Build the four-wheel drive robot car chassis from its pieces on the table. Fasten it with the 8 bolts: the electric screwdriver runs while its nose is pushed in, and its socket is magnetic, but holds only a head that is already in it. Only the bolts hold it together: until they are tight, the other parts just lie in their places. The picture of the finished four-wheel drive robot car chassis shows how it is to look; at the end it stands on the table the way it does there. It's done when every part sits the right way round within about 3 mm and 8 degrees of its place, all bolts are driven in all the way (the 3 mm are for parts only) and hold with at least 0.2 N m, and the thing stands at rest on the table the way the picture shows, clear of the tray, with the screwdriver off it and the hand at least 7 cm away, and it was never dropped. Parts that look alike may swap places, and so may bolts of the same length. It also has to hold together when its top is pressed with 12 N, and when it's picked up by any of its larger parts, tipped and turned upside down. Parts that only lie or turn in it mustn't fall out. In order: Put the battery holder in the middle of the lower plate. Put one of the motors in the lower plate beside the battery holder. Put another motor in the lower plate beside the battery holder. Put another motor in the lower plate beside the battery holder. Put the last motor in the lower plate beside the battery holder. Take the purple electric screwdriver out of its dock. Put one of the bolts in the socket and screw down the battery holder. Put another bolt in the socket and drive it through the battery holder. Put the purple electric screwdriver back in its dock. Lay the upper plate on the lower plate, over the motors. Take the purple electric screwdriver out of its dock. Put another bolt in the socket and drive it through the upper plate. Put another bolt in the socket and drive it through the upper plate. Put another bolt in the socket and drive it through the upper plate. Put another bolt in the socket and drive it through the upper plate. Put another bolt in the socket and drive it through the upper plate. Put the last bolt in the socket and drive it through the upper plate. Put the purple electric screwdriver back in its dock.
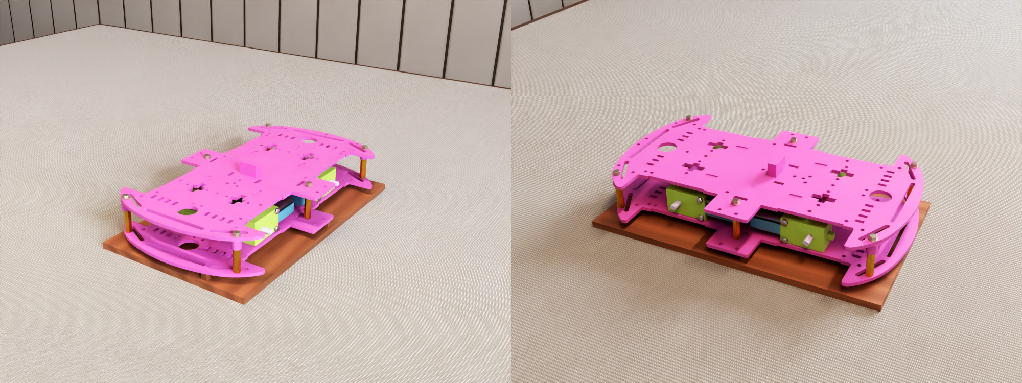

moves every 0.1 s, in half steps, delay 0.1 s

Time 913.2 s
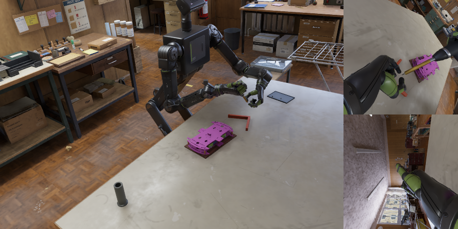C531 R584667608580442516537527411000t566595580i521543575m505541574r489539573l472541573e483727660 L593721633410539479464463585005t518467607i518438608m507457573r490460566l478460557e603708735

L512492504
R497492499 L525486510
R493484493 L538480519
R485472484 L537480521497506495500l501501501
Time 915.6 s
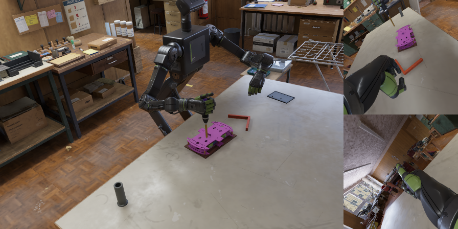C531 R539669561594494533532493406000t566595580i521543574m505541574r489539573l472541573e449703629 L603715648488599505555502584005t518468607i518438608m507456574r490460566l479461560e617692735

R494540494 L498494511492518484500
R498526501 L498498508494512490500
R499512503 L499498506497506495500
R499502503
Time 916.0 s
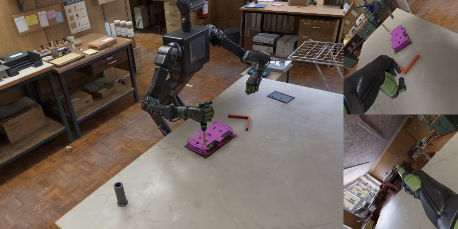C531 R538678559594496533533492406000t566595580i521543574m505541574r489538572l472541573e453707631 L603714650500600500565500576005t518468607i518438608m507456574r490460566l479461560e618692736

L499498503
hold
hold
hold
hold
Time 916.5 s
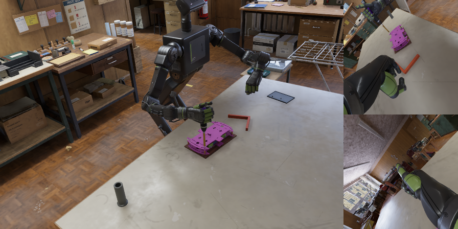C531 R537678559594496533533492406000t566595580i521543574m505541574r489538572l472541573e453707632 L603714650500600500565500576005t518468607i518438608m507456574r490460566l479461560e618692736

hold
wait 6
R498498501
hold
R501500502
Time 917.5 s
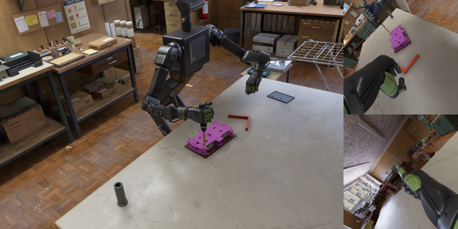C531 R537678559594496533533492406000t566595580i521543574m505541574r489538572l472541573e453707631 L603714650500600500565500576005t518468607i518438608m507456574r490460566l479461560e618692736

R502500503
R500500504
R499500503
R499500503
